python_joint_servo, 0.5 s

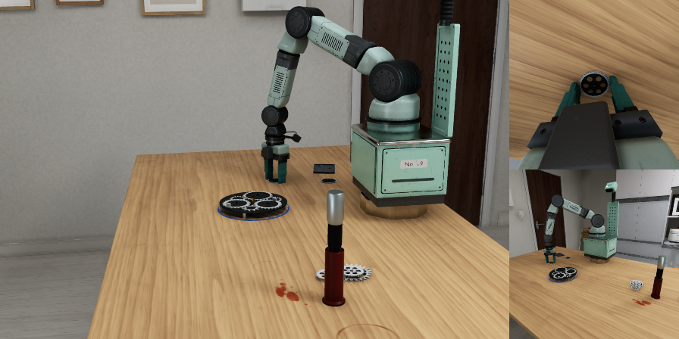R joints 51 58 4 108 -14 15 -68, 299 -359 12, 0 0 -100, 54 -84 0, 57. Camera 613 1656 594, -11 -96 -26, -99 12 -2
arm.servo_j([0.892, 1.019, 0.072, 1.878, -0.239, 0.255, -1.186])
arm.gripper.move(0.057)

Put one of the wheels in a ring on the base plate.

arm.servo_j([0.871, 0.934, 0.085, 1.945, -0.247, 0.274, -1.188])
arm.gripper.move(0.047)
